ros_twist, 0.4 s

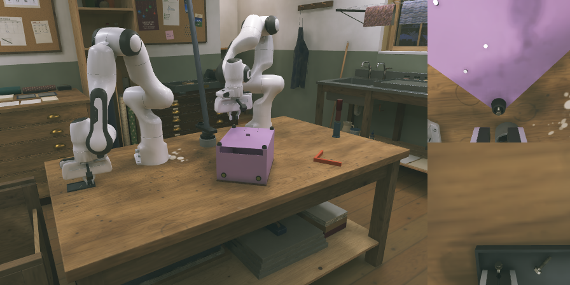R 172 -701 15, 0 0 -100, -8 -100 0, 2. L 263 11 220, 0 0 -100, -10 -100 0, 17. Camera 1519 -845 592, -82 48 -32, 51 86 -3

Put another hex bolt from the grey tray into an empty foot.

right_twist: {linear: {x: 0.006, y: 0.002, z: 0.019}, angular: {x: 0.00, y: 0.00, z: 0.00}}
right_gripper: {position: 0.003}
left_twist: {linear: {x: 0.005, y: -0.003, z: 0.030}, angular: {x: 0.00, y: 0.00, z: -0.01}}
left_gripper: {position: 0.017}
